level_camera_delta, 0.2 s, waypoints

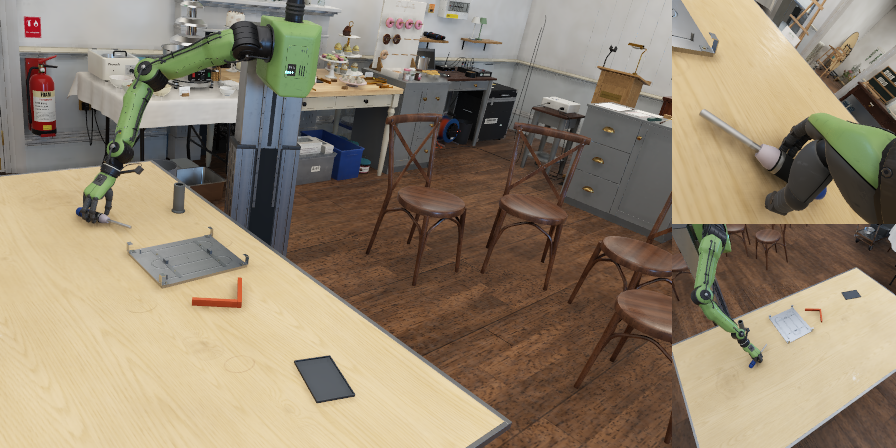R -654 878 1797, -7 100 5, -38 2 -92, 56, tips 15 10 125, 24 77 125, 6 84 125, -10 40 66. Base. Camera 1657, 6 40 91, 99 -15 0

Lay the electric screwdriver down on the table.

R499477502504501499498t500499500i500500500m500500500r500500500 B500500500
